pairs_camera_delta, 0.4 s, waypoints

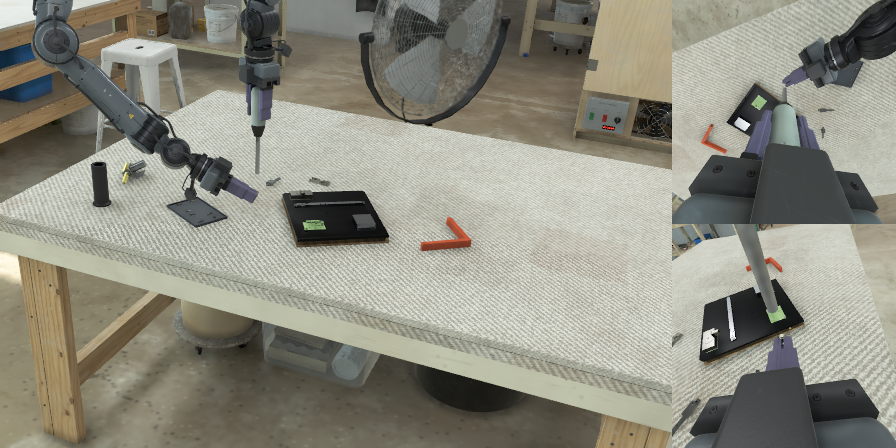R -207 -70 1878, 86 48 18, -6 45 -89, 2. L -179 -261 1783, -5 89 45, -66 -37 66, 35. Base. Camera 1663, 6 -89 -45

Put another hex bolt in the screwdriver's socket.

R: position x=+0 y=-5 z=-3 rotation rx=+0.2 ry=-2.7 rz=-1.3 grip=-2 | L: position x=+0 y=-1 z=-1 grip=-34
